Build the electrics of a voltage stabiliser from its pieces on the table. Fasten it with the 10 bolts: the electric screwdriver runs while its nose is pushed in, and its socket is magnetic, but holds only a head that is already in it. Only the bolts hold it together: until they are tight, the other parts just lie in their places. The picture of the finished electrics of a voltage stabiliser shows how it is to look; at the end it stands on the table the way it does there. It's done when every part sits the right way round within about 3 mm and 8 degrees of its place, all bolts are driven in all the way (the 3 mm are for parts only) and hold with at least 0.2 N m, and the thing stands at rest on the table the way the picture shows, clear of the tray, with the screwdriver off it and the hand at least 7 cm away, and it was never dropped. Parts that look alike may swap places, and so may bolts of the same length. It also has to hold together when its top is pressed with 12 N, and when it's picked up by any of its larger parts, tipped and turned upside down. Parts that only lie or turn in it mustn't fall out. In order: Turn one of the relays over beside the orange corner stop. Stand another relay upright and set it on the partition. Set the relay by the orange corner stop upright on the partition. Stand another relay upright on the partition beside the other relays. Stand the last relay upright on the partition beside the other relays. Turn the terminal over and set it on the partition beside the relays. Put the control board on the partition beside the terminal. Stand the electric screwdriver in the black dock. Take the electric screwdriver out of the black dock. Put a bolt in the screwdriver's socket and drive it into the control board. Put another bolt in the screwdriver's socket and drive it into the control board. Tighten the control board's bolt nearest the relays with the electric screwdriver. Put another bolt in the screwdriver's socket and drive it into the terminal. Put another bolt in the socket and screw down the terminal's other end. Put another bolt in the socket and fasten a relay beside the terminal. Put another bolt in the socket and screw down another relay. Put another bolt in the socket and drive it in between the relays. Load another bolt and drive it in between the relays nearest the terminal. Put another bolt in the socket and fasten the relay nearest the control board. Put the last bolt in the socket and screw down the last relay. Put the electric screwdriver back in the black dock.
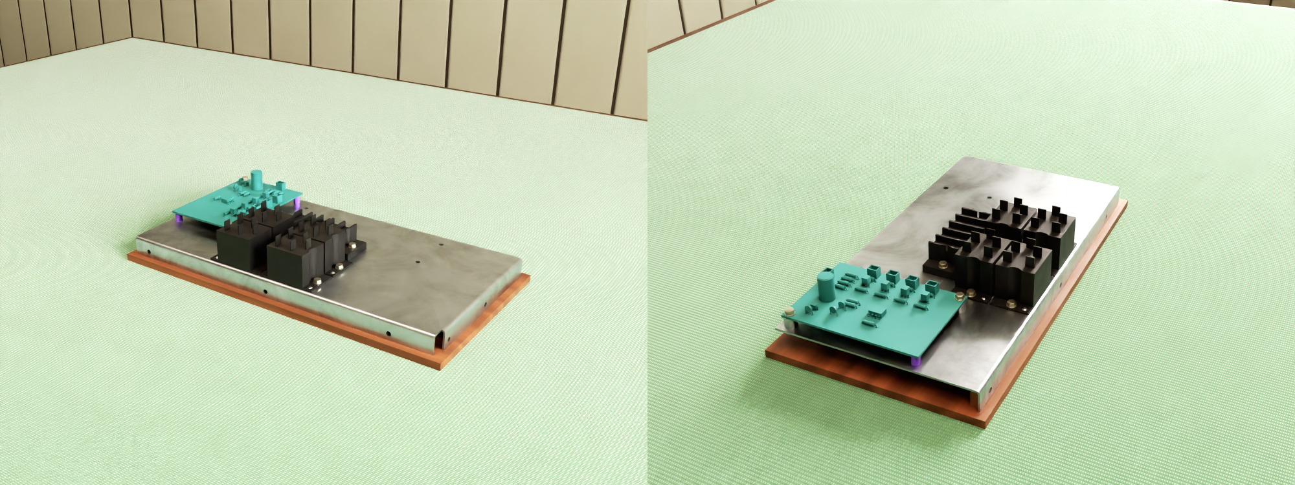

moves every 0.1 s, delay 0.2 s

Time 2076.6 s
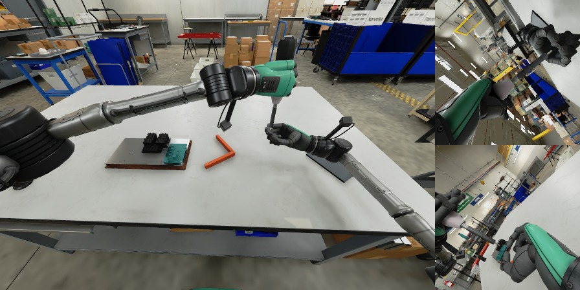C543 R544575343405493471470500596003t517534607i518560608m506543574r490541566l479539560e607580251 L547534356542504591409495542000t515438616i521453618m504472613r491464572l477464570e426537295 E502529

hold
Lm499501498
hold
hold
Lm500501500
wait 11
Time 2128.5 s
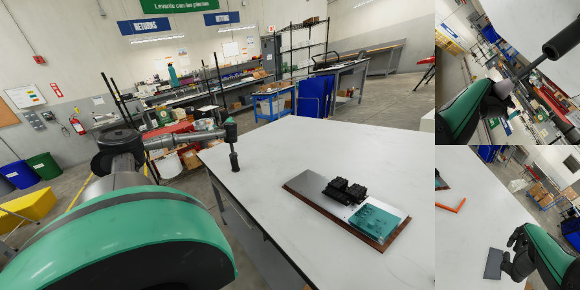C524 R626544197500600500576500565003t517534606i518560608m506543574r490541566l479539560e571543122 L494558427435511575424488436000t515438616i521453618m503472613r491465572l477464570e435528337 E564518

L499504499
L499505499
L500505499
L500502499
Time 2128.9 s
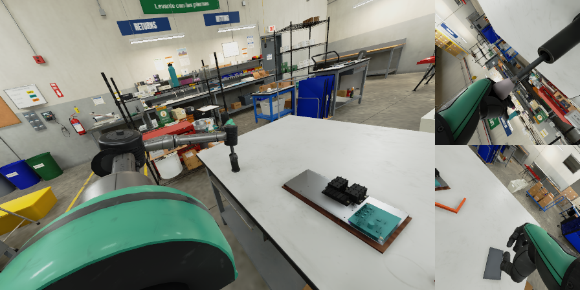C524 R626544197500600500576500565003t517534607i518560608m506543574r490541566l479539560e571543122 L494561427435511575424487436000t515438616i521453618m503472613r491465572l477464570e435528337 E564518

hold
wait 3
L500499499
hold
hold
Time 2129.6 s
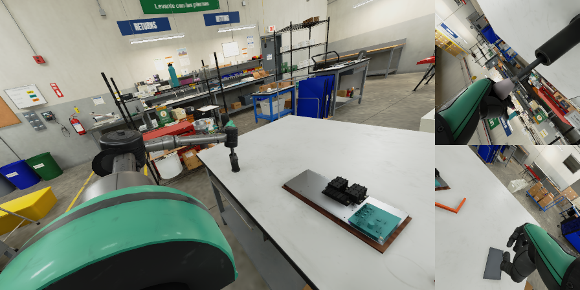C524 R626544197500600500576500565003t517534607i518560608m506543574r490541566l479539560e571543122 L494562427435511575424487436000t515438616i521453618m503472613r491465572l477464570e436528337 E564518

L500502500
L500511500
L500520500
L500524500
L500524500
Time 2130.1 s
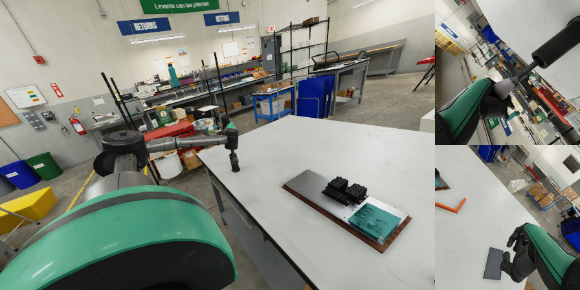C524 R626544197500600500576500565003t517534607i518560608m506543574r490541566l479539560e571543122 L495565427435512575424488436000t515438616i521453618m503472613r491465572l477464570e436529338 E564518

L500523500
L499521499
L499517499
L499511499
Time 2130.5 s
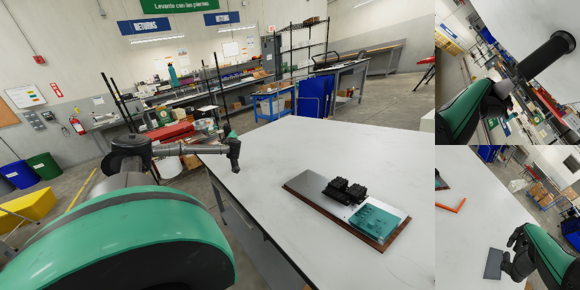C524 R626544197500600500576500565003t517534607i518560608m506543574r490541566l479539560e571543122 L494576427435511575424488436000t515438616i521453618m503472613r491465572l477464570e438532339 E564518

hold
hold
hold
hold
